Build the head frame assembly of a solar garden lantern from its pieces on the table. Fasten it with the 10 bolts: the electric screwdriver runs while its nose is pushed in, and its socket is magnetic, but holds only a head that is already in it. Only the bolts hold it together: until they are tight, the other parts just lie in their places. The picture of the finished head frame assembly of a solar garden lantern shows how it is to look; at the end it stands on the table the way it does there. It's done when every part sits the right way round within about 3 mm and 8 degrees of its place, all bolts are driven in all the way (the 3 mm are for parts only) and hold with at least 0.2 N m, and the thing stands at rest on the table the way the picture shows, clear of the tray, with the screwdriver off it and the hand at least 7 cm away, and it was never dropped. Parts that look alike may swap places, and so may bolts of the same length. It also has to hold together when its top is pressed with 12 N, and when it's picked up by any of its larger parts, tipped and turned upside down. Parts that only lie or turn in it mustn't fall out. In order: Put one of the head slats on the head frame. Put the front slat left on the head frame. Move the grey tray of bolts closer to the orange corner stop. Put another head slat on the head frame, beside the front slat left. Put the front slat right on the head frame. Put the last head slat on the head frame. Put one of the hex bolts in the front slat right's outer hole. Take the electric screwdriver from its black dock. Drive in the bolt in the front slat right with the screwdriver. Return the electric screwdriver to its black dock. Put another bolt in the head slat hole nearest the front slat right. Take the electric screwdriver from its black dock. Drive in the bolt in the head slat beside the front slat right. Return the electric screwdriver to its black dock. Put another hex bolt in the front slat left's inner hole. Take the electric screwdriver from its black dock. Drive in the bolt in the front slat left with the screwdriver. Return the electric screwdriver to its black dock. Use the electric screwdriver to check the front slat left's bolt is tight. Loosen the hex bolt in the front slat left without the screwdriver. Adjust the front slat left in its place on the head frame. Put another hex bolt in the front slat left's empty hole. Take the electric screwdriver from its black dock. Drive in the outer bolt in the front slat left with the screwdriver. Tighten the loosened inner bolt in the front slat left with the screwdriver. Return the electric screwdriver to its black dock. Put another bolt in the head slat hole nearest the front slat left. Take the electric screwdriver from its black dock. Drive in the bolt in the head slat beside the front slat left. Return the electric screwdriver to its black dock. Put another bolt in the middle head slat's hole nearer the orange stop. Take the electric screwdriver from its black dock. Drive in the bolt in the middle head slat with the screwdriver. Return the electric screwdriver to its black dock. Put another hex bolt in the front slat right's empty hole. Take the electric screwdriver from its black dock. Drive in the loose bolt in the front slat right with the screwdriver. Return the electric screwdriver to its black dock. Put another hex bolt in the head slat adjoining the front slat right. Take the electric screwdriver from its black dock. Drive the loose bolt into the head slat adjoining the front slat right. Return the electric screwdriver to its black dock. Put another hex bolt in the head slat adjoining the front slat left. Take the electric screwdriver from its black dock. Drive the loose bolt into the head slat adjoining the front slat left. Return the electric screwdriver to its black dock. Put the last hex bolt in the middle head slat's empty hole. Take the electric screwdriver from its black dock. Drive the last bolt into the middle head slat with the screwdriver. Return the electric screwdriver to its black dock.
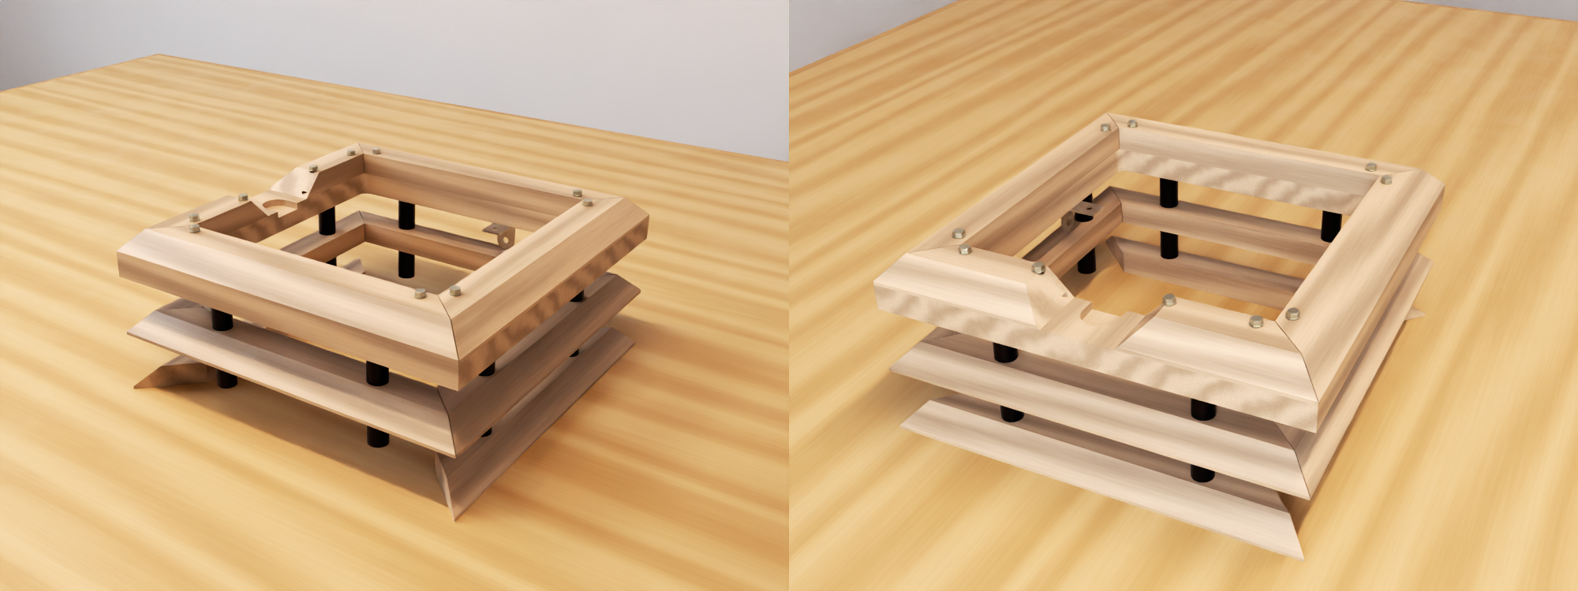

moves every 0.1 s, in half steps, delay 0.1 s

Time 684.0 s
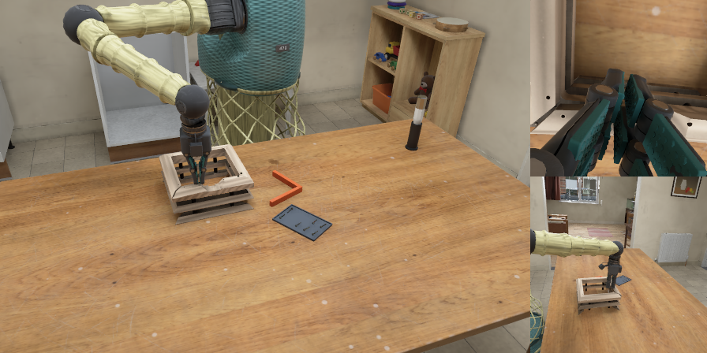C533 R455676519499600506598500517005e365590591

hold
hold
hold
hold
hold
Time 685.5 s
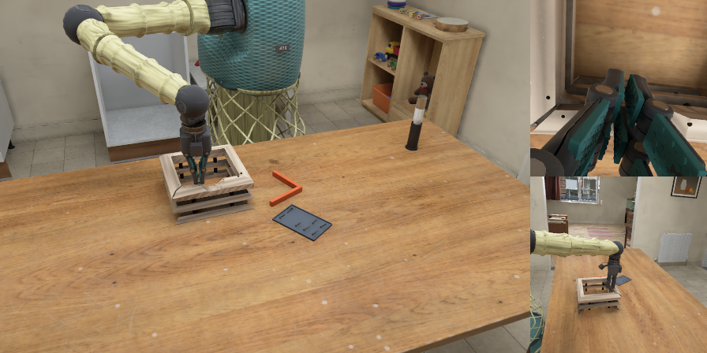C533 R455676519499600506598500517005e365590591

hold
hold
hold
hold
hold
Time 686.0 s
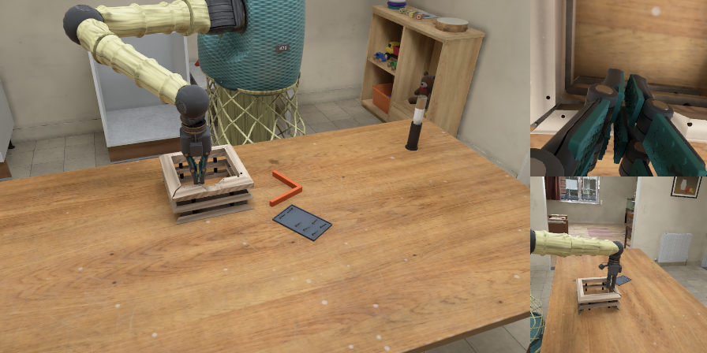C533 R455676519499600506598500517005e365590591

hold
hold
hold
hold
hold
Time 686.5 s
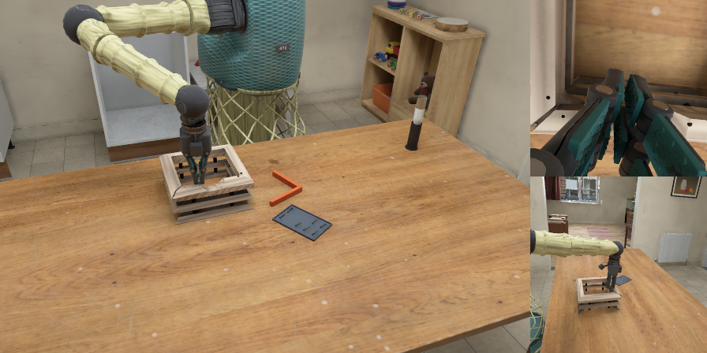C533 R455676519499600506598500517005e365590591

hold
hold
hold
hold
hold
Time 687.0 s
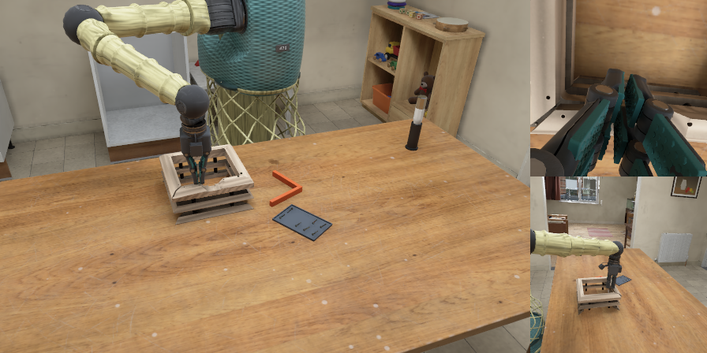C533 R455676519499600506598500517005e365590591

hold
R498502501500502500514
R498502501500502500506
hold
hold
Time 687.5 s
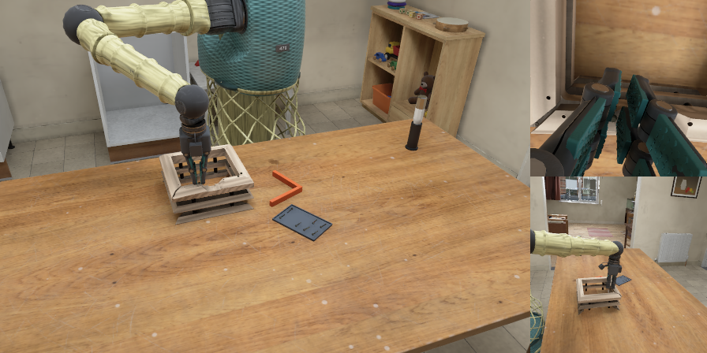C533 R455676519500600506599499517014e365590591

R501502502501504502500
R507500502501528502500
R511496501500558500500e502504499
R513496500500574500500
R513496500500576500500
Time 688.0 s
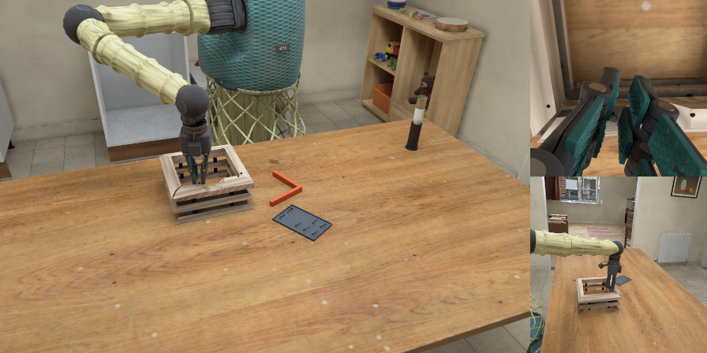C533 R456675519500600506600500496012e365590591

R514496499500574500500
R515500496500574500500e502502496
R512500493500576500500
R509502492500576500500
R508500491500574500500
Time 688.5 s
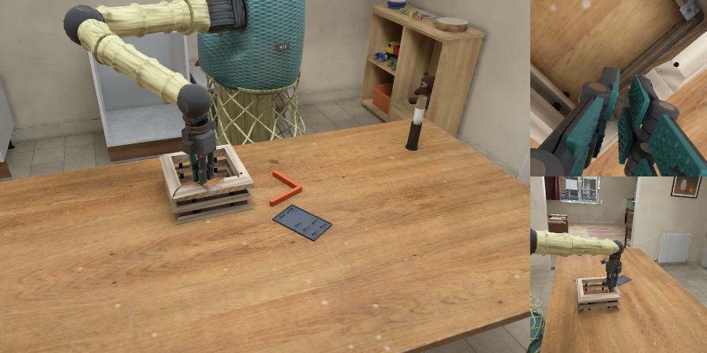C533 R459675518504600505574500432012e366590590

R507498489500574500500
R505498491500576500500e500502500
R502498490500576500500
R501498489500574500500
R501498489498574501500
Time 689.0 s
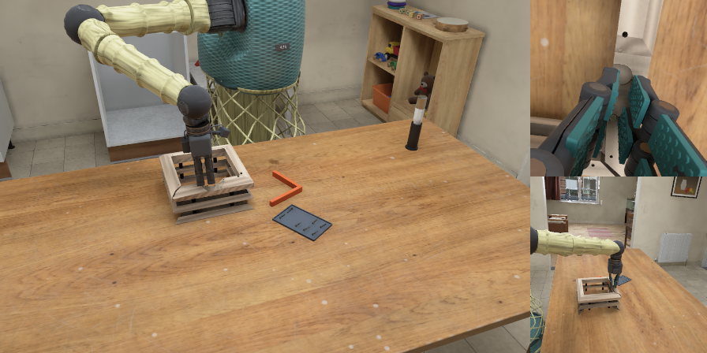C533 R460675515506600501506501400012e367589589

R500500490498574501500
R500498490500574500500e500504500
R497498490500574500500
R494500492500574500500
R494498492500576500500
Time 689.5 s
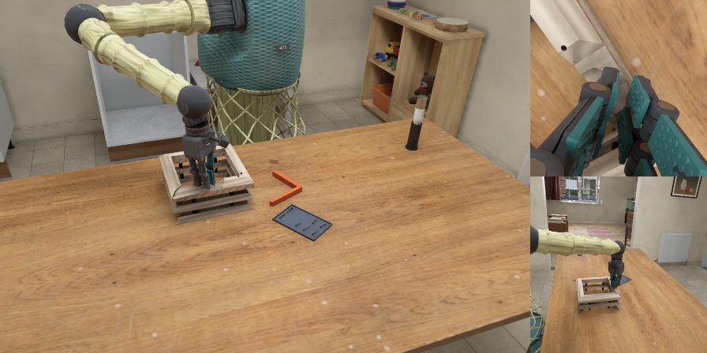C533 R459676512505600498447501415012e367589589

R492498493500576500500
R491498495498574501500e498502501
R491498495498574501500
R490500498500574500500
R489498499500574500500
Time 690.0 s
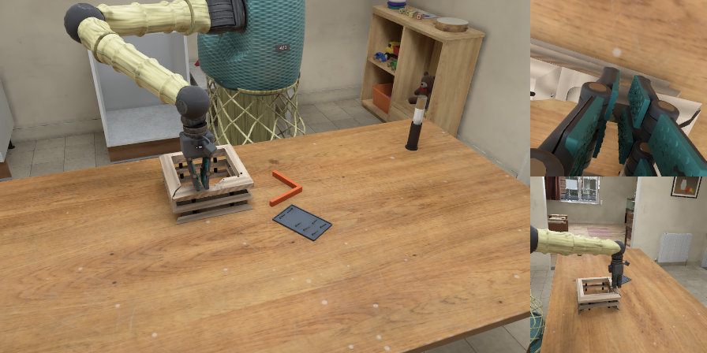C533 R457675510502600494405500470012e367589589

R488498502500576500500e497502503
R490500503500576500500
R488502504500574500500
R489498506500574500500
R492498509500574500500e497502503
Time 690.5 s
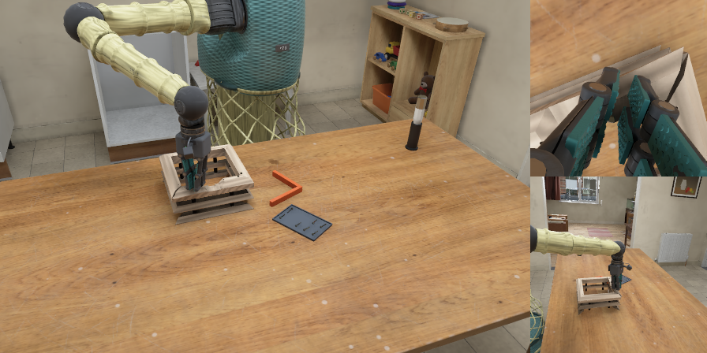C533 R454676510498600494408500538012e367588590

R493498508500572500503
R497500505500546500500
R500500503500518500484
hold
hold
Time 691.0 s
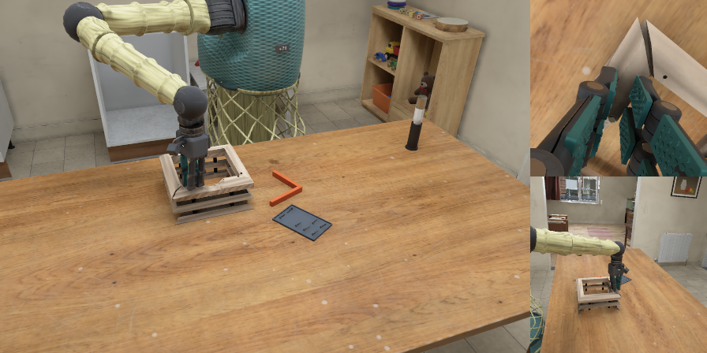C533 R452676512496600496437501577015e366588590

hold
R500498500501496502500
R503500497500478500500
R506500495500458500500
R506500495500446500500
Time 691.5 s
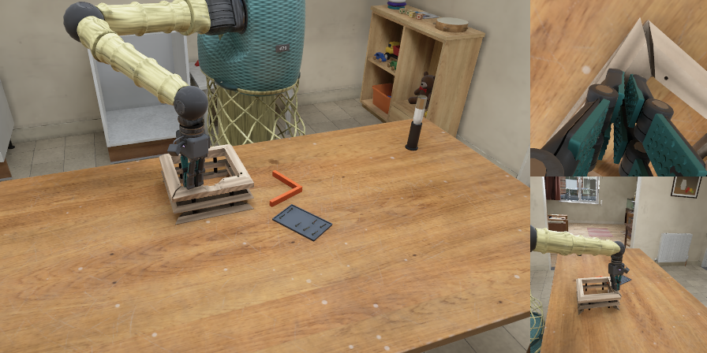C533 R452676511496600496432500573005e367588590

R507500497498444501500e499506498
R507498497498444501500
R509498498500444500500
R509498498500444500500
R509498498500444500500
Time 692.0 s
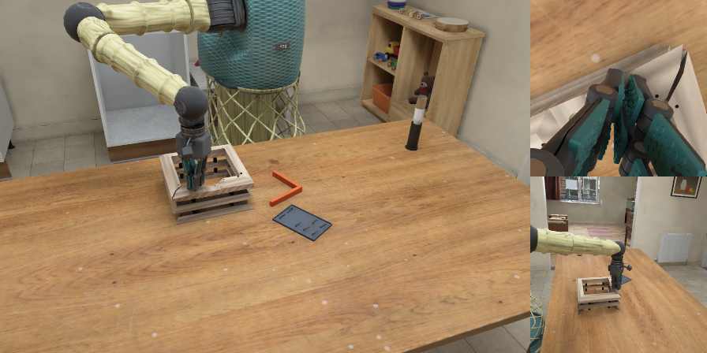C533 R454676510499600495405500530005e367588589

R508498501500444500500
R508498501500444500500e498506501
R510498502498444501500
R510498502500444500500
R509498505500444500500
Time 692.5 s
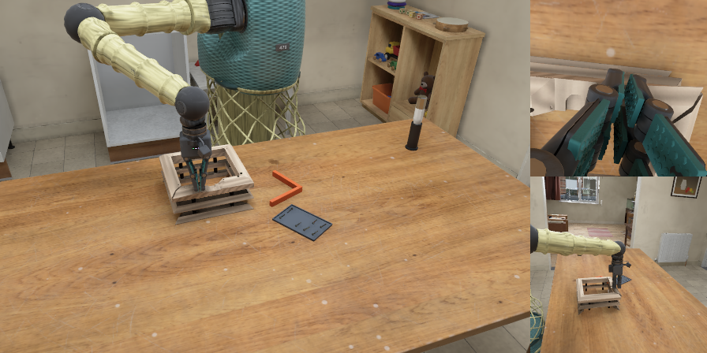C533 R457676510502600495402500478005e367589589

R509498505500446500500
R509498505500444500500
R508498507500444500500e498506501
R506498508500444500500
R506498508500444500500
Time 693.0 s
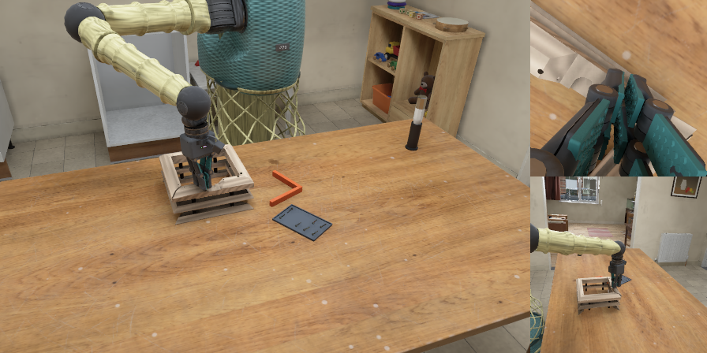C533 R459676511504600496426500432005e368588589

R506498508500444500500
R505498509500444500500
R505498509500444500500
R502498509500446500500e498506501
R502498509500446500500
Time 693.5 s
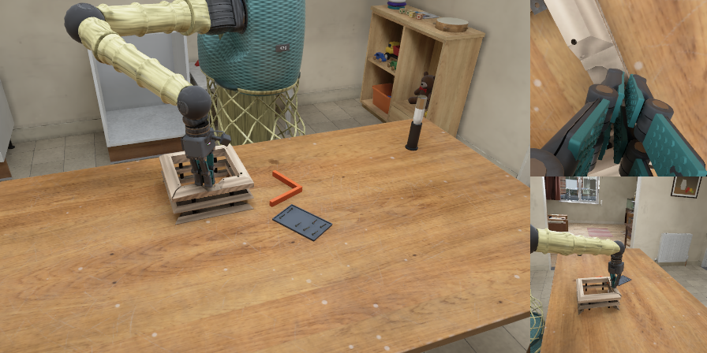C533 R460676513506600498470500404005e367588589

R502498509500444500500
R500498510500444500500
R500498510500444500500
R498498510500444500500e497506500
R498498510500444500500
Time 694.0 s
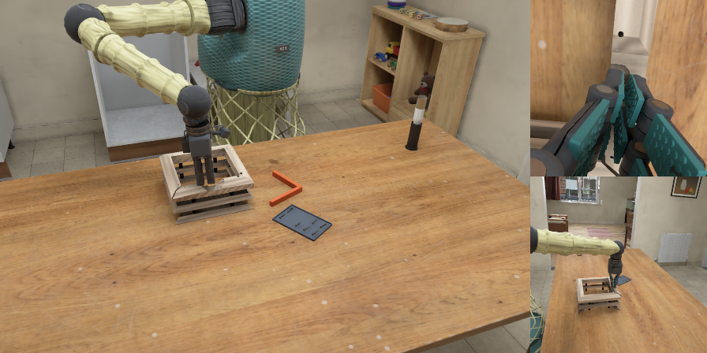C533 R460676515506600501522500402005e367589589

R498498510500444500500
R498498510498444501500
R496498508501444502500
R493498508500444500500
R493498508500444500500e495508504
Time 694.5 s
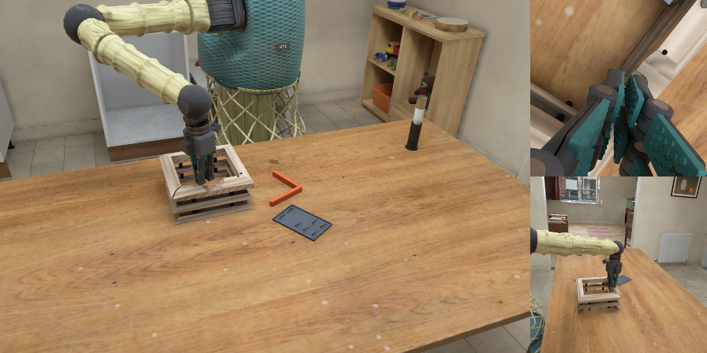C533 R459676517504600504568500427005e367589590

R493498508500444500500
R492498506501446502500
R492498506500446500500
R493498503500444500500
R493498503500444500500
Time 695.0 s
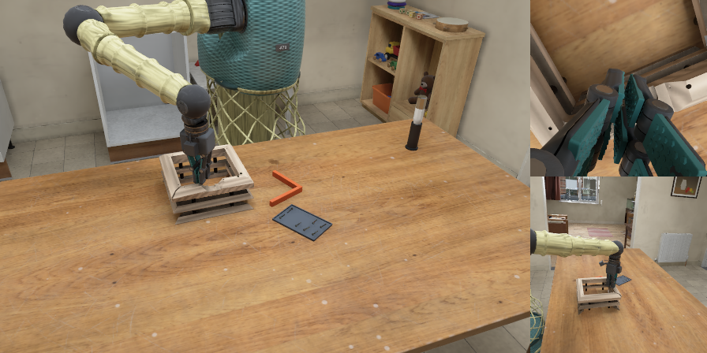C533 R457676519502600506595500470005e365590590

R493498501501444502500
R493498501501446502500e498506501
R496500501500466500500
hold
R500500503500498500500
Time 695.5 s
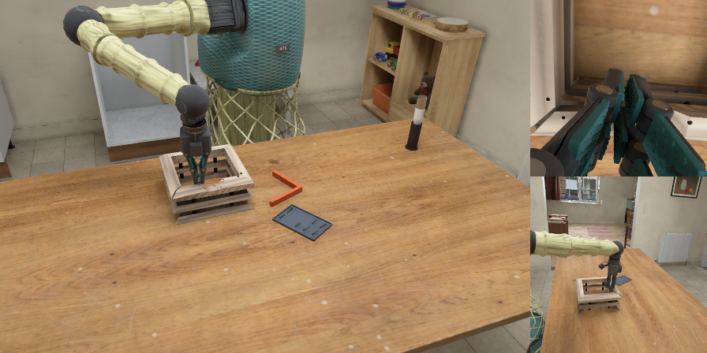C533 R455676519499600506599500516005e365591591

hold
hold
hold
hold
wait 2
R501498502501500502514
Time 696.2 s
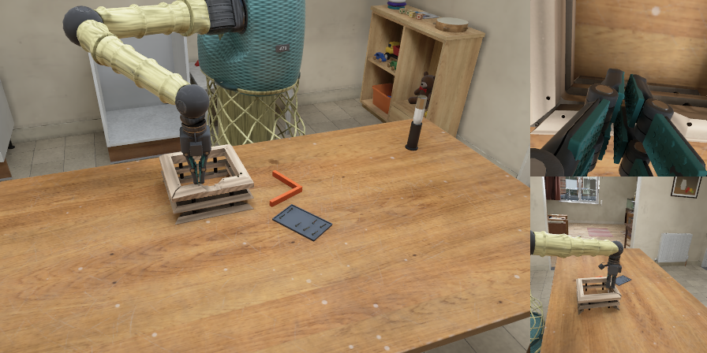C533 R455676519499600506599500517005e365591591

R501498502501500502506
hold
hold
R501500502500506500500
R506498501500532500500
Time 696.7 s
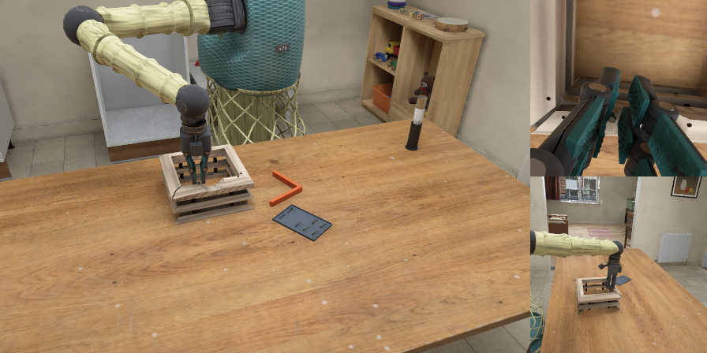C533 R455676519499600506599500517012e365591591

R510498500500558500500
R513498500500572500500
R513498500500576500500
R513498497500574500500e500502500
R512498496500574500500
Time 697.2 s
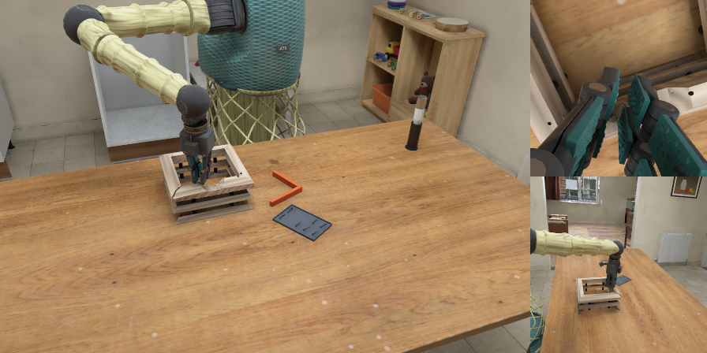C533 R457675519502600506594500467012e366590590

R511498494500576500500
R509498492498576501500
R508498491498574501500
R508498491500574500500e500502497
R507498489500574500500
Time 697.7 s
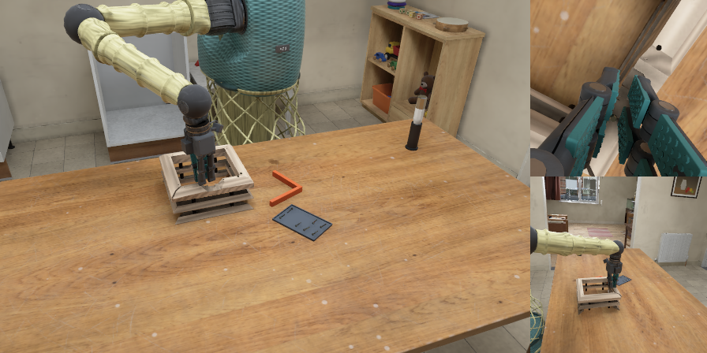C533 R459675517505600503551500414012e367589590

R504502489500574500500
R501500489500574500500
R501498489500576500500e498502501
R498498488498574501500
R497500490498574501500
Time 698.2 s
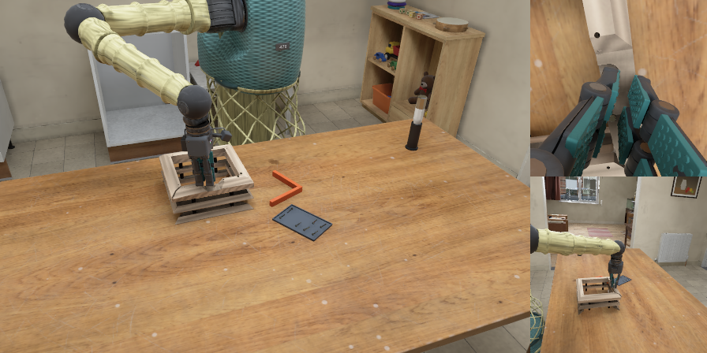C533 R460675514506600500484501401012e367589589

R495498491500574500500
R494498492500574500500
R494496492500576500500e498502501
R492498493500576500500
R491500495500574500500
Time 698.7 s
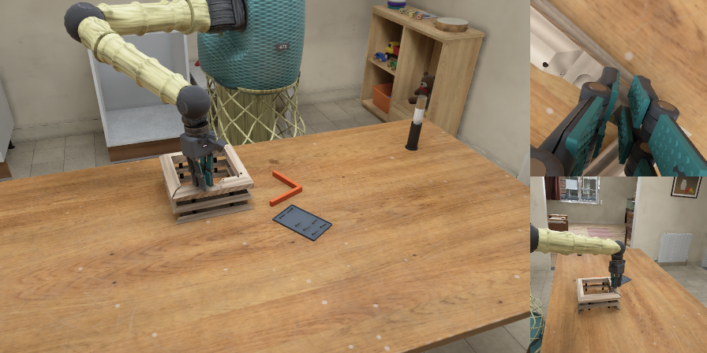C533 R459675511504600496424501435012e367588589

R492498496498574501500
R492498499498574501500
R490498500500574500500e497504503
R488498502500574500500
R487500503500576500500
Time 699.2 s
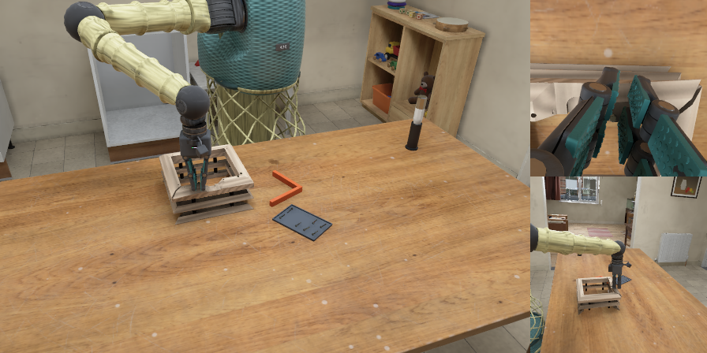C533 R456675510500600494400500499012e367588589

R490498503500574500500
R491498505500574500500e497502503
R491500508500574500500
R489502509500570500503
R495500507500544500500
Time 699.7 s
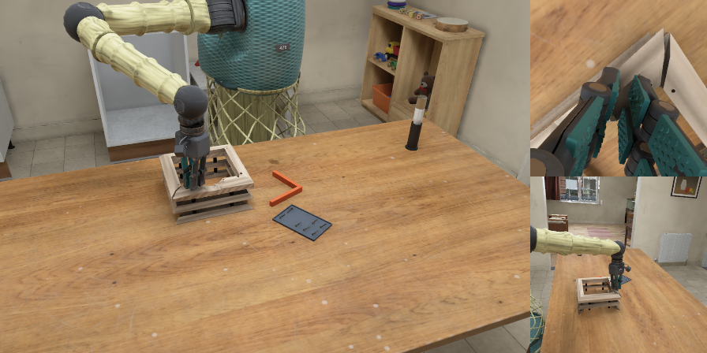C533 R453675511497600495422500563012e366588590

R500500503500516500488
hold
hold
hold
R501498502500496500500
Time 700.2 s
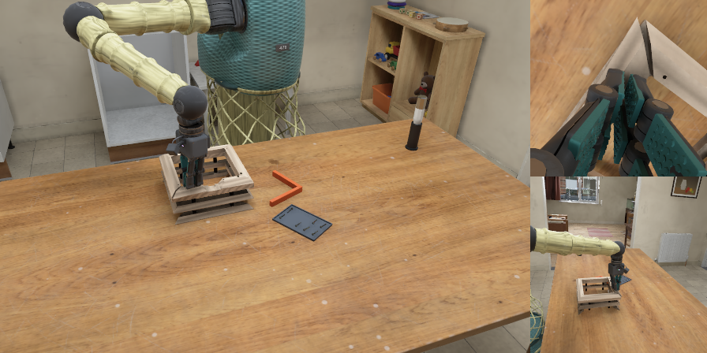C533 R452676511496600496436501577005e366588590

R504500499500476500500
R506500495500456500500
R507500497500446500500e503504497
R507500497498444501500
R509500498498444501500
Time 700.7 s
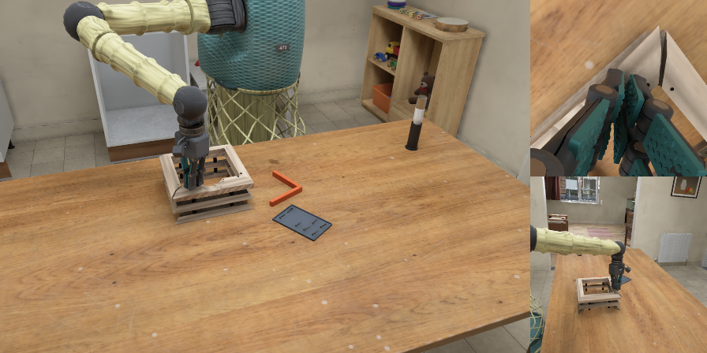C533 R453676511497600496418500557005e367588590

R509502498500444500500
R510500500500444500500e500504497
R510500500500444500500
R511500501500444500500
R510500502500444500500
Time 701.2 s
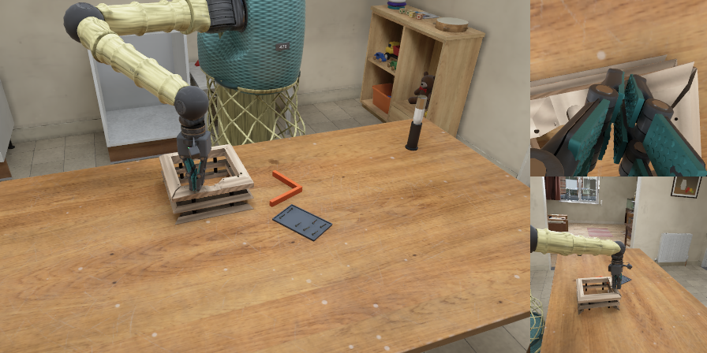C533 R455676510500600494400501509005e367588589

R511500504498444501500
R511500504500444500500e500506500
R509500505500444500500
R508500507500444500500
R509500508500444500500
